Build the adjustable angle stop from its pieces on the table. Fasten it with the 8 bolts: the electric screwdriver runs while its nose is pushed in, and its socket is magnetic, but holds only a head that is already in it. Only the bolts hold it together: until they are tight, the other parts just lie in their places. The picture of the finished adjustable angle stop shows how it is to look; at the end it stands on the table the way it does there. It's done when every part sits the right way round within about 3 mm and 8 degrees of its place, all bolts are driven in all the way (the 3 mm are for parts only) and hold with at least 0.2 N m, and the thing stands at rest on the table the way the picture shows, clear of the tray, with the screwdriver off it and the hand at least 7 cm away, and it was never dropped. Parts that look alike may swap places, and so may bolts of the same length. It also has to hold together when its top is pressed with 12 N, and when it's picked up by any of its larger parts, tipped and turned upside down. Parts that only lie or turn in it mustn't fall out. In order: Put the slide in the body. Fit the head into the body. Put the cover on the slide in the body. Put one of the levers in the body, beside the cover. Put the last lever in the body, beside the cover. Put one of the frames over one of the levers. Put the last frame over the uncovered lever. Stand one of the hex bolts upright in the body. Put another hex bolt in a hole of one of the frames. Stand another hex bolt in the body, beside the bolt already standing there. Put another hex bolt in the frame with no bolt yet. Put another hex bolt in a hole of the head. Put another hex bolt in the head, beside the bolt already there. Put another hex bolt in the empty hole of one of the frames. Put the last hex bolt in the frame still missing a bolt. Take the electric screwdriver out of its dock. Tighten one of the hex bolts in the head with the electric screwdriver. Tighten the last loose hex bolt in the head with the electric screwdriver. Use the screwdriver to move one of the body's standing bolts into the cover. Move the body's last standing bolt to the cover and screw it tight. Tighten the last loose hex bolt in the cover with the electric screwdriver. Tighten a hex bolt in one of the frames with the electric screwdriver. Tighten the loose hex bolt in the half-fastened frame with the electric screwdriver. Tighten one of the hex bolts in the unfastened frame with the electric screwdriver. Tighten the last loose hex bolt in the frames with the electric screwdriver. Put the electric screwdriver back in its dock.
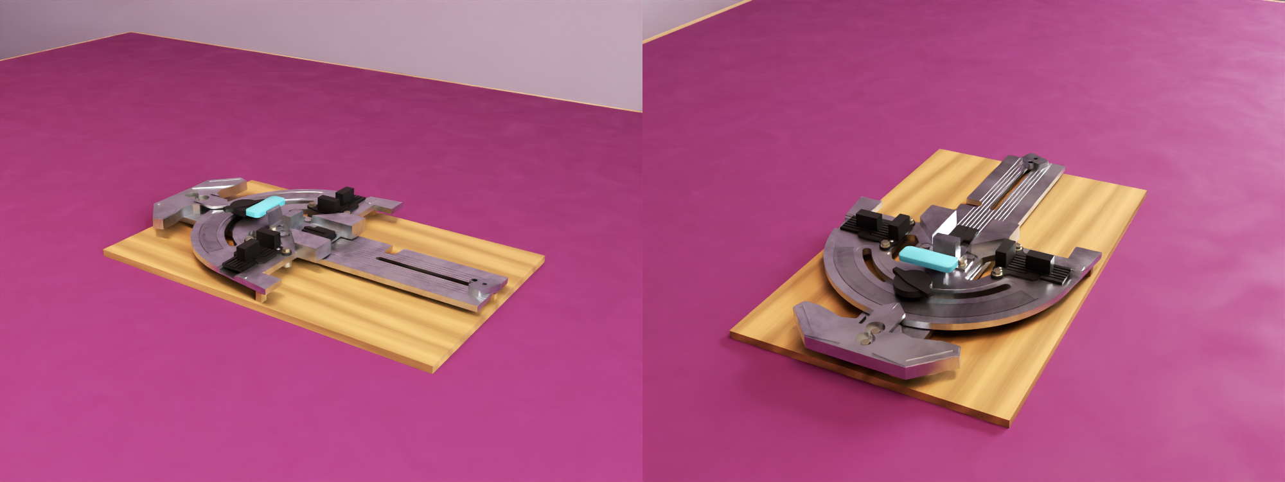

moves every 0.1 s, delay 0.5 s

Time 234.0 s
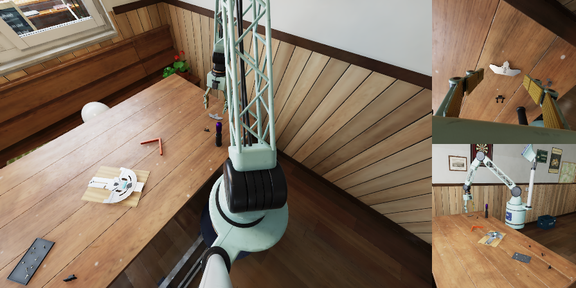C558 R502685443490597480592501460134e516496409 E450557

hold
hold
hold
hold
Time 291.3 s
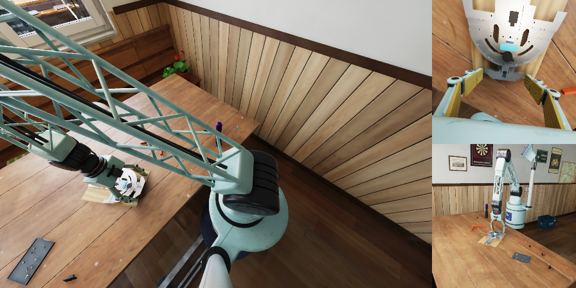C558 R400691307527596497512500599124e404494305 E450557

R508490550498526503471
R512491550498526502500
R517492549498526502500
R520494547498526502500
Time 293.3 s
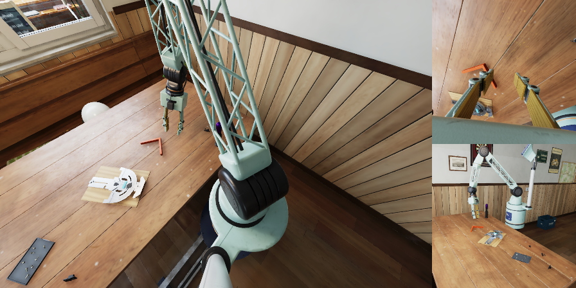C558 R443676397473593476591517463064e480483387 E450557

R546505522498524500500
R547507518498524499500
R548505515497524499500
R549504511497523500500
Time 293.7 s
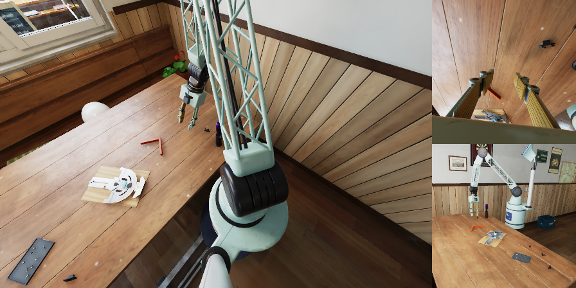C558 R460677408464592483573517434064e501484396 E450557

R551504508498523500500
R550505505497522499500
R550505502497522499500
R551506499497522499500
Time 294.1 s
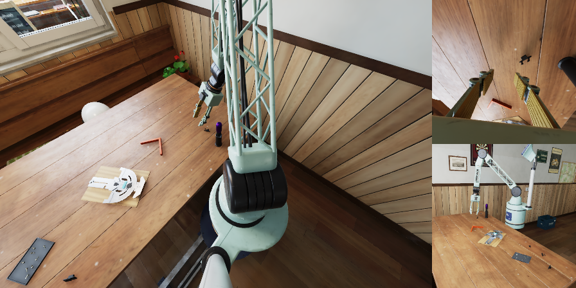C558 R481679417458591494544514411064e521486401 E450557

R552507496496521499500
R550508494496520499500
R548508494496519499500
R542506494496516499500
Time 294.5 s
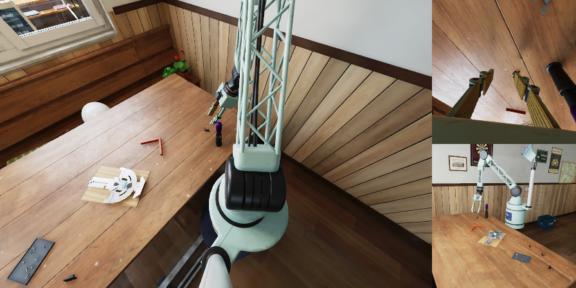C558 R503681421456590504511510401064e542488402 E450557

R534506494497512499500
R526505495498509498500
R519504496498506498500
R513503496499504499500
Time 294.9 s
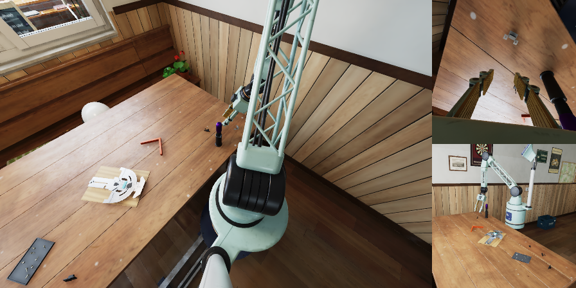C558 R526684419458590513479504402064e562490400 E450557

R510503497499503499500
R506502498499502499500
hold
R500500500
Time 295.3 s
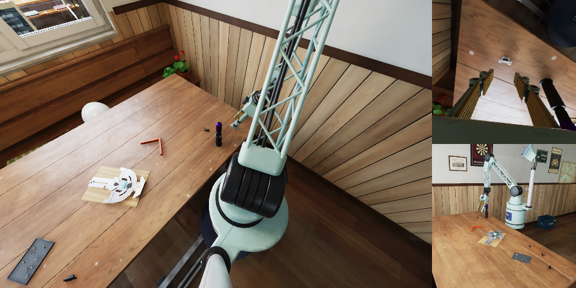C558 R541686416460590517461500408064e573492398 E450557

hold
hold
hold
hold
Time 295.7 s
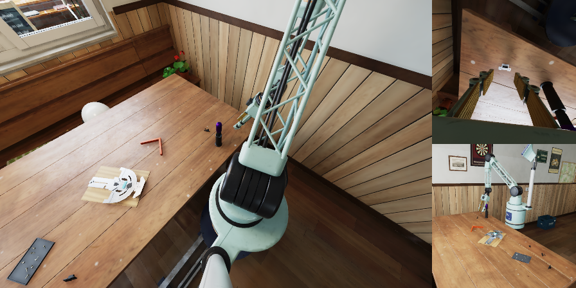C558 R544687415461590518458500409064e576492397 E450557

hold
hold
hold
hold
hold
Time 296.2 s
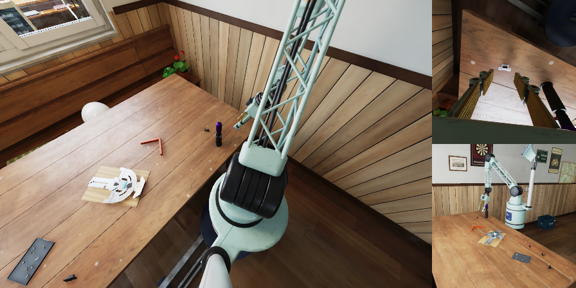C558 R544687416461591517458500409064e575492397 E450557

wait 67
R500500500500500500461
R500503500
R500508500
R499513500
R498514500501501500500
R497512500
R498508500500500500500
R499504501
R500502501500500500474
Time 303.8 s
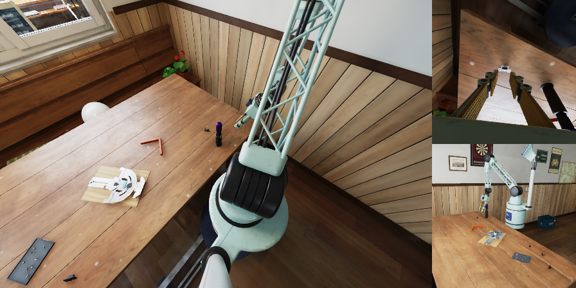C558 R544690416461591517458499409025e576495400 E450557

hold
hold
hold
hold
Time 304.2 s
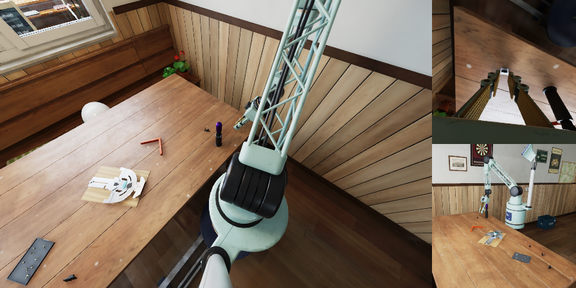C558 R543694416461590518458500409025e576499403 E450557

hold
hold
hold
hold
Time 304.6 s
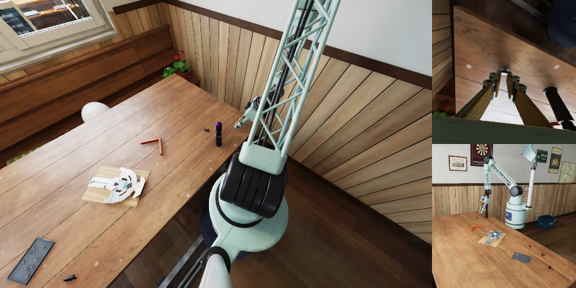C558 R543694416461590518458500409017e576500403 E450557

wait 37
R500499500
R500494500
R498488500
R485484500502494501500
R470482499503488502500
R458484495503484503500
R453486491502481504500
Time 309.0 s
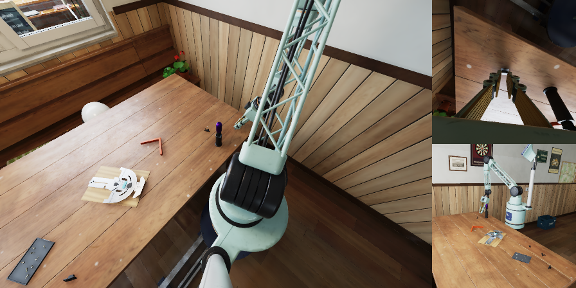C558 R543693416461590518458500409016e576499402 E450557

R450489489502480505500
R449490488502480505500
R450491487501480505500
R451492486501479505500
